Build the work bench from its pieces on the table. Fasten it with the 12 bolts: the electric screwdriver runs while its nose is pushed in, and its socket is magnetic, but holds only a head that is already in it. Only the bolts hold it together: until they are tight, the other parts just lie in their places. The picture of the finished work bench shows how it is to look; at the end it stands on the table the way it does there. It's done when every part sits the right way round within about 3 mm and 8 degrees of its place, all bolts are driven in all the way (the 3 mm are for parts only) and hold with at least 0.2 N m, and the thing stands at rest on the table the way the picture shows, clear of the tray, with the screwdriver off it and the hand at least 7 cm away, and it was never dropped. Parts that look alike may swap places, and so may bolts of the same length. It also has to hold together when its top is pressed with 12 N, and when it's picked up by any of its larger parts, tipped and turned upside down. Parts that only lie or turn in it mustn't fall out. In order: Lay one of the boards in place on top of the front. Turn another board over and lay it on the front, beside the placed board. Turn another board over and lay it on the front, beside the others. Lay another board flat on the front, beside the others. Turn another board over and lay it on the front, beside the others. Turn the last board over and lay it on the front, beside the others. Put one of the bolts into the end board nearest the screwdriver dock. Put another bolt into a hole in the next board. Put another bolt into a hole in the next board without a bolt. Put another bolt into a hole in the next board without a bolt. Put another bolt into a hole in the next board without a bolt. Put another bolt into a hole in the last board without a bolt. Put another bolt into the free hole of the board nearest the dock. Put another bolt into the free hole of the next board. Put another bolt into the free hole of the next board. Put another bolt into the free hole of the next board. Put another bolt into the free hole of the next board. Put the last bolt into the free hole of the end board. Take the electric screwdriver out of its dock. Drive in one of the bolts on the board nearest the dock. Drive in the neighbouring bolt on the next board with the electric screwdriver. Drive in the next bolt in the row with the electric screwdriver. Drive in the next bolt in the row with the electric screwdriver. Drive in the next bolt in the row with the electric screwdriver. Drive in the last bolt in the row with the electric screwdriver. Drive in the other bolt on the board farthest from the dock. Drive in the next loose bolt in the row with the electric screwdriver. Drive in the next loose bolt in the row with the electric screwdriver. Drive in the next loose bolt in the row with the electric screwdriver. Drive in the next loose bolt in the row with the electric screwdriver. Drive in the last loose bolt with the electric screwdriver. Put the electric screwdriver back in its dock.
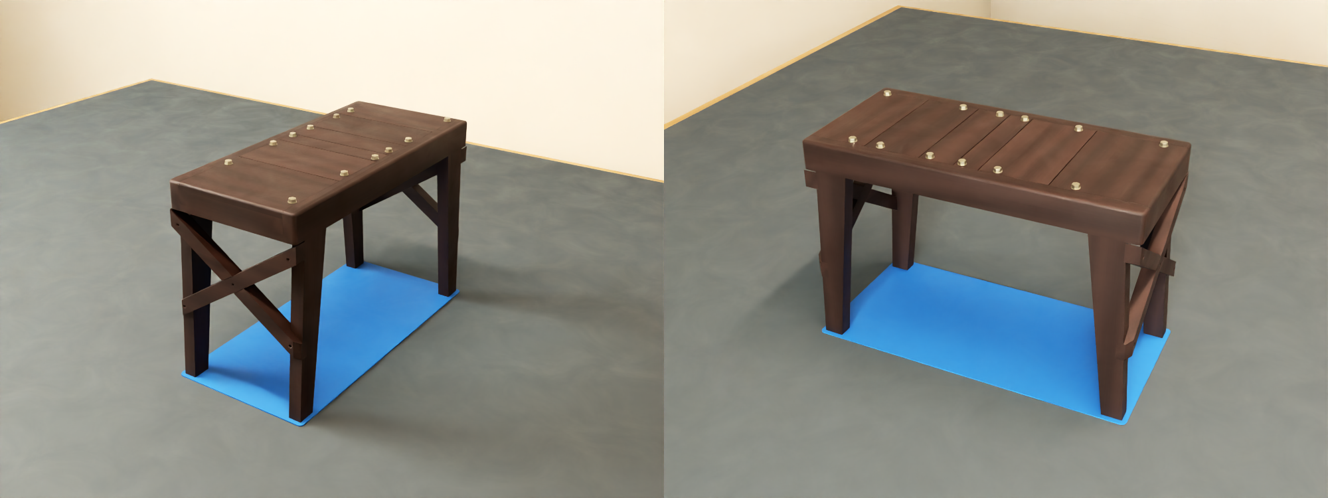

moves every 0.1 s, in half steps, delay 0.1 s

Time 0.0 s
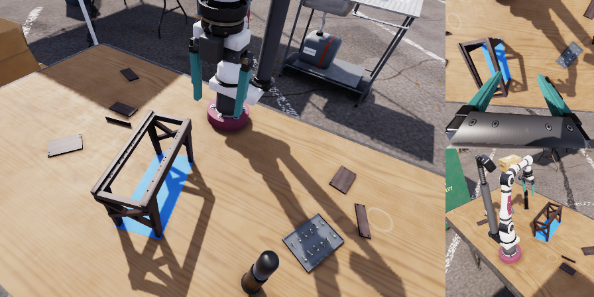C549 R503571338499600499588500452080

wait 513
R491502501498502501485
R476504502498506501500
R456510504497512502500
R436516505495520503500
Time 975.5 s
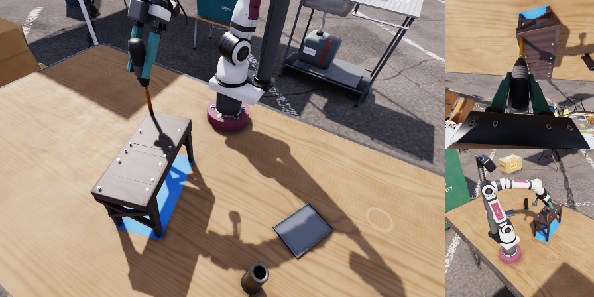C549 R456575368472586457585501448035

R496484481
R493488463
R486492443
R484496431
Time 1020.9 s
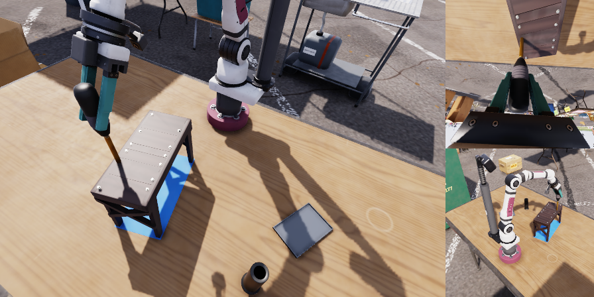C549 R446576326473585456585500448035

R500508500
R499508498
hold
R502508499
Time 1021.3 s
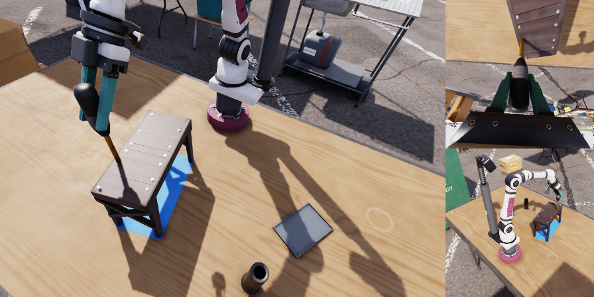C549 R446576325472585456585501448035

R502510499
hold
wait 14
R499508498
R499504498
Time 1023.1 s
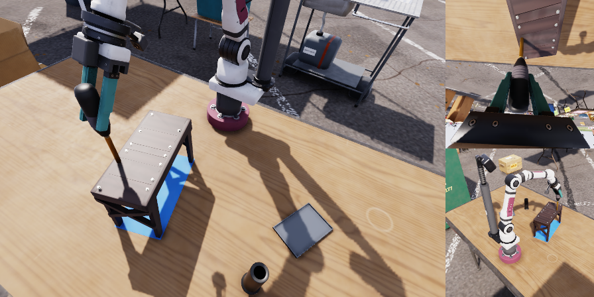C549 R446576325472585456585501448035

R500500500
R500496500
R500494500
R499494498
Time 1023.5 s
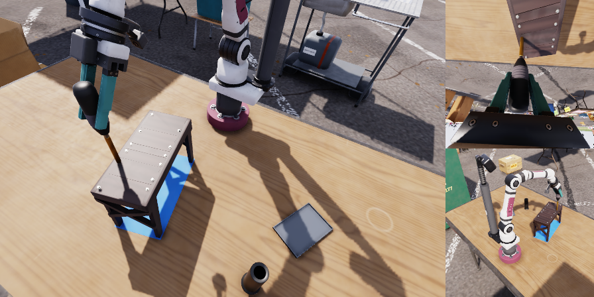C549 R446575325472585456585501448035

R501490497
R501482497
R498480488
R492484470
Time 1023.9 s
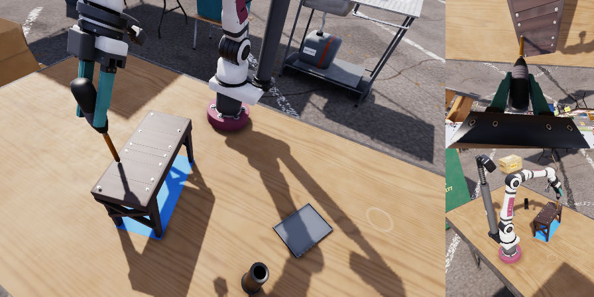C549 R445572324473585456585500448035

R487492450
R482498432
R483498434
R487496450
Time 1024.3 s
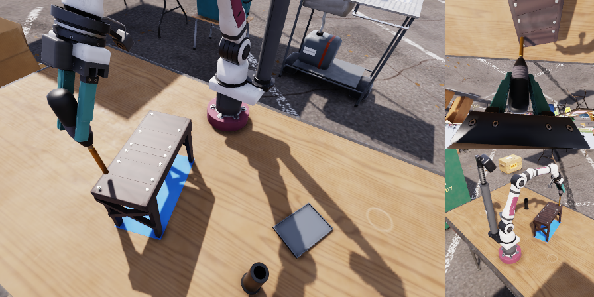C549 R442571311473586457585501448035

R492496470
R498498488
hold
R500498500
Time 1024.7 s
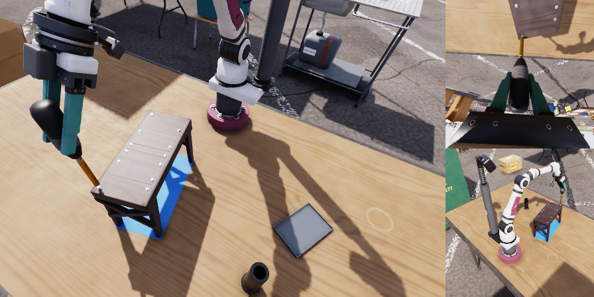C549 R441571307472585456585501448035

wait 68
R500502500
R502504499
R503506501
R501508502
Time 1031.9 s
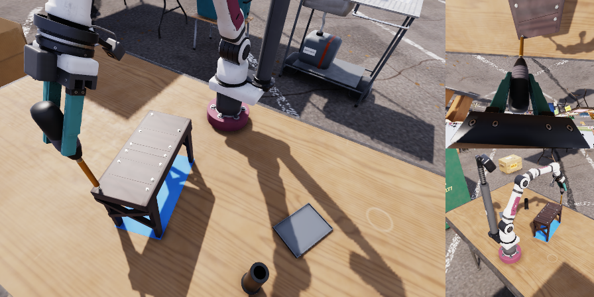C549 R441572307472585456585500448035

R500510500
R500508500
R500508500
R500510500
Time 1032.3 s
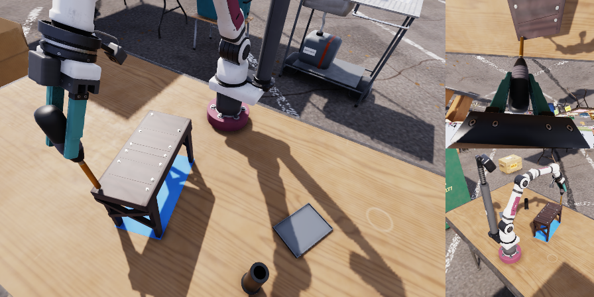C549 R441574307472585456585501448035

R500512500
R500512500
hold
R502510499
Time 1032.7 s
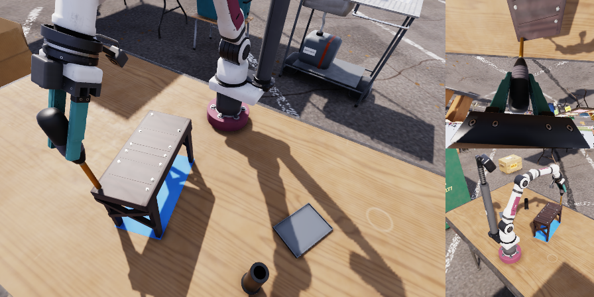C549 R441575307472585456585501448035

hold
hold
hold
R500510500
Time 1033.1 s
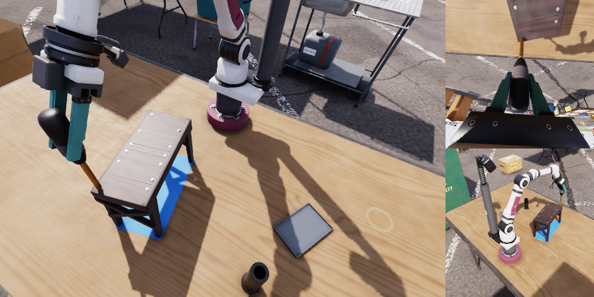C549 R441575307472585456585501448035

hold
hold
hold
hold
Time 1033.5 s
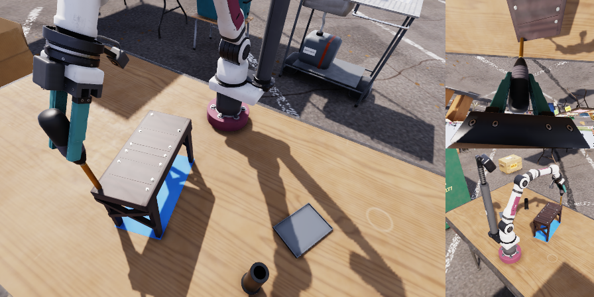C549 R441575307472585456585501448035

hold
hold
R499510498
hold
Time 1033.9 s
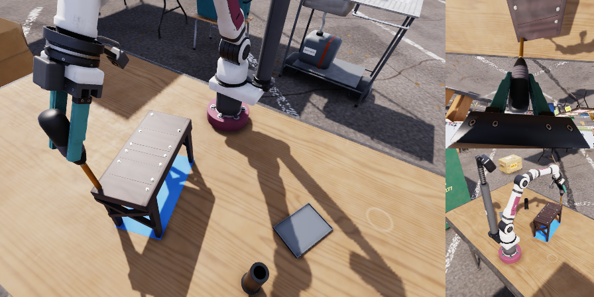C549 R441575307472585456585501448035

hold
hold
R502508499
hold
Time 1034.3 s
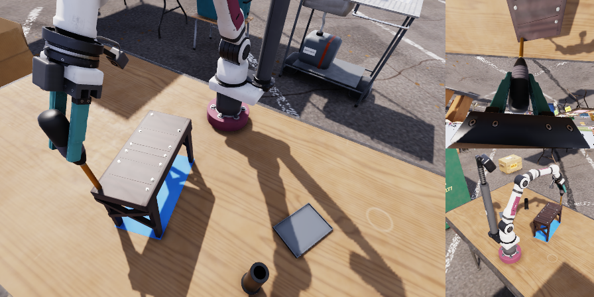C549 R441575307472585456585501448035

hold
hold
hold
hold
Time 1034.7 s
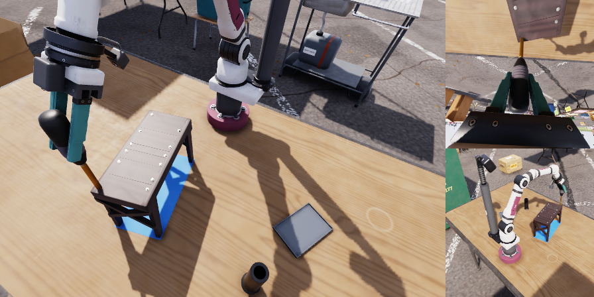C549 R441575307472585456585501448035

hold
hold
R500508500
hold
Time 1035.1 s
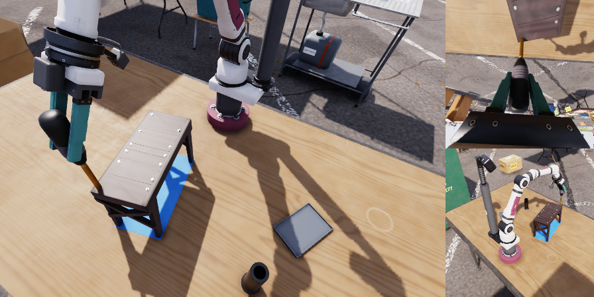C549 R441575307472585456585501448035

hold
R499508498
hold
hold
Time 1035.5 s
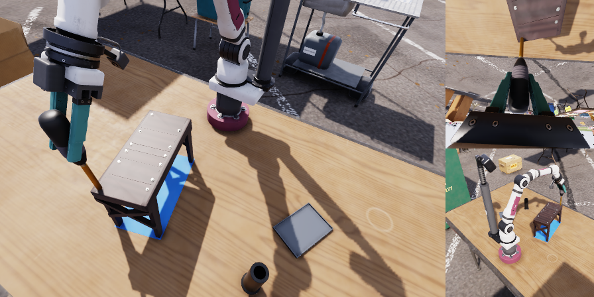C549 R441576307472585456585501448035

hold
R502508499
R500508500
hold
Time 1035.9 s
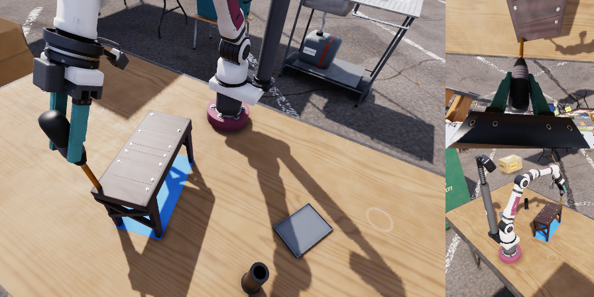C549 R441576307472585456585501448035

hold
hold
R500508500
hold
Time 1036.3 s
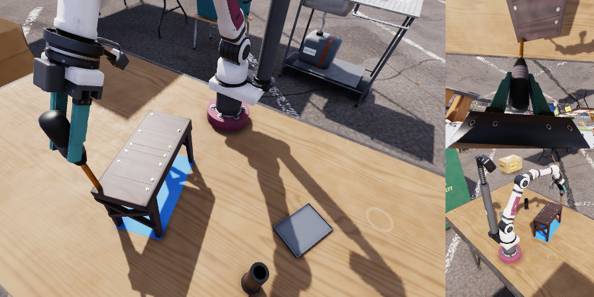C549 R441576307472585456585501448035

R500510500
hold
hold
hold
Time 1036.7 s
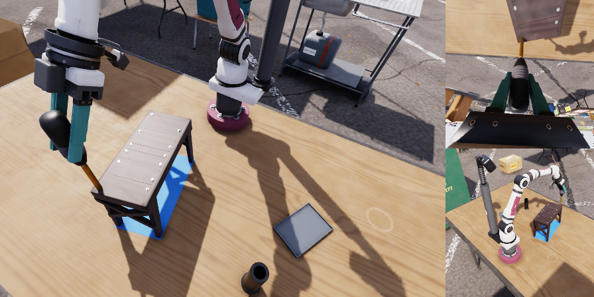C549 R441576307472585456585501448035

hold
R499510498
hold
hold
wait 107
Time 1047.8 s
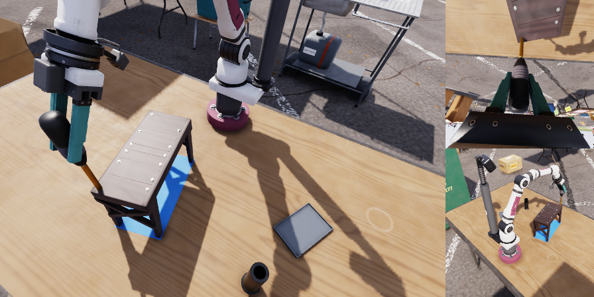C549 R441576307472585456585501448035

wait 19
R499508498
R499506498
R502500499
R502496499
R502496499500500500500
R500494500
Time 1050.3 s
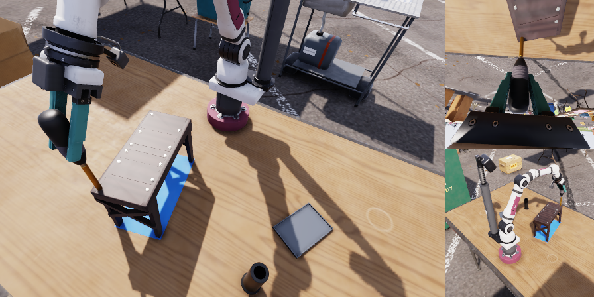C549 R441575307472585456585501448035

R500488500
R500480500
R505474497
R510470490498498501500
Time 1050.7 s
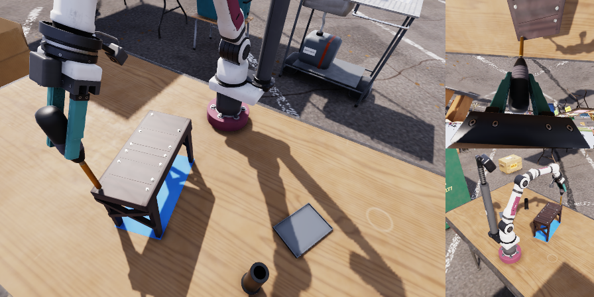C549 R441573307472585456585501448035

R528472477497492502500
R552476461495486503500
R570482449495482503500
R584490441496480500500
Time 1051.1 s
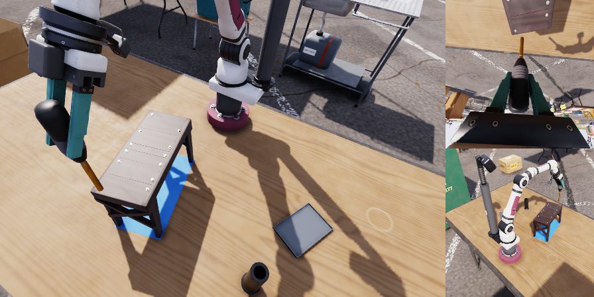C549 R450567301474584452589501454035

R592500440497478499500
R594508444498478501500
R597516449499478498500
R602520453501478497500
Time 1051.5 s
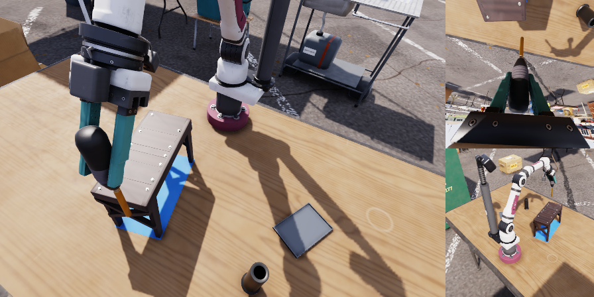C549 R467567289480583448594502466035

R603522459502478499500
R602524465502478499500
R599524468501478497500
R600528470501480497500
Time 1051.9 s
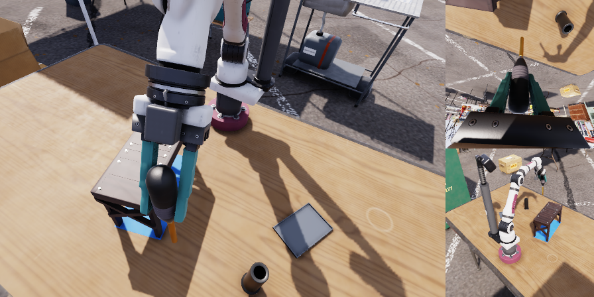C549 R492573279490584447599502484035

R602528476502480499500
R605530482502480499500
R600530486502480499500
R595530489502482499500
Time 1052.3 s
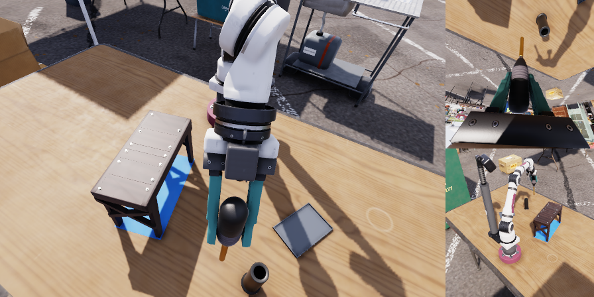C549 R514580274498585447600501499035

R578534495501486497500
R552542498501490497500
R528548500500494500500
R510550501
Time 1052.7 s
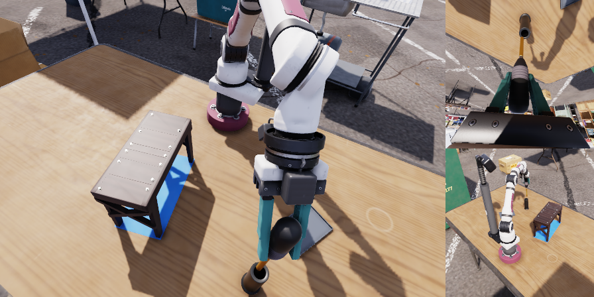C549 R528586273503585448600501507035

R501544502
R499540503
R499540503
R499544503
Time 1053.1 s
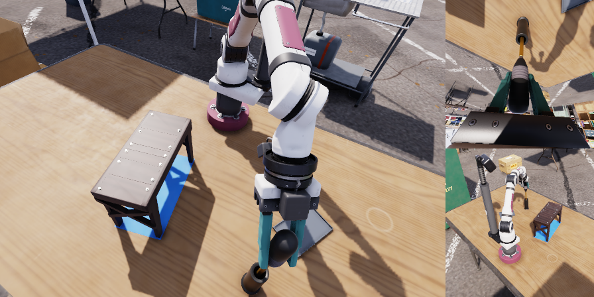C549 R529597273503585448600501508035

R499550503
R499554503
R499550503
R500546500
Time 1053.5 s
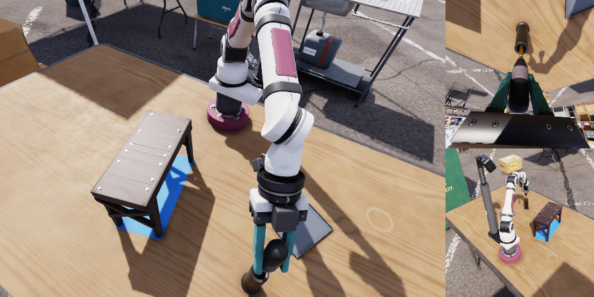C549 R529610273503585448600501508035

R500538500
R500528500
R500520500
R500516500
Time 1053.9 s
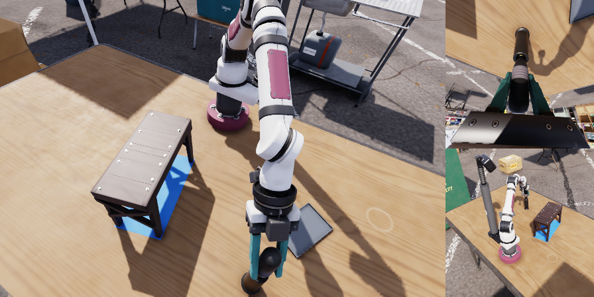C549 R529617273503585448600501508035

R500512500
R501508497
R501504497
R500500500
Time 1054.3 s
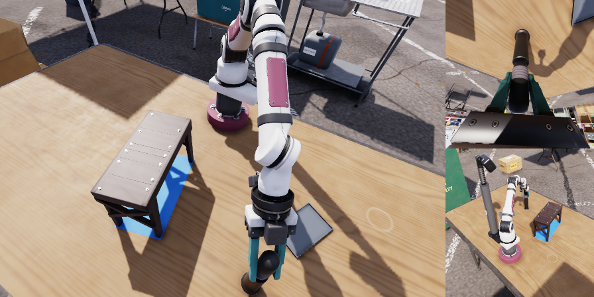C549 R529620272503585448600501508035

hold
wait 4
R500500500500500500528
hold
hold
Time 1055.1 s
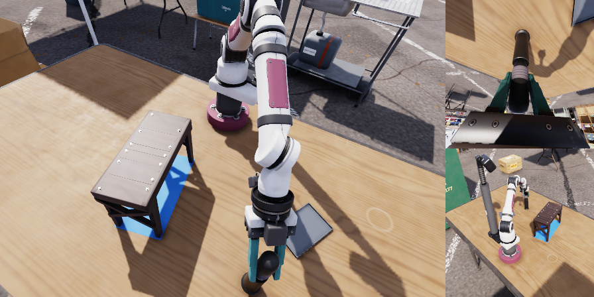C549 R529620273503585448600501508040

hold
hold
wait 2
R500492504
R500480512
